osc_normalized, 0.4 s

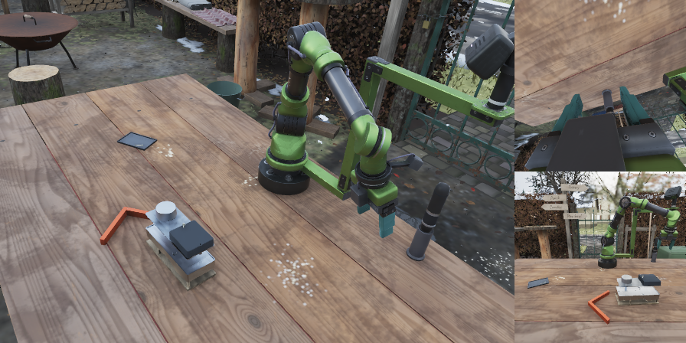R 114 411 189, -30 7 -95, -24 -97 0, 71. Camera 760 763 756, -53 -63 -56, -79 60 7

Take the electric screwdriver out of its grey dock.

[-0.423, 0.170, -0.041, -0.008, -0.062, 0.291, -0.49]
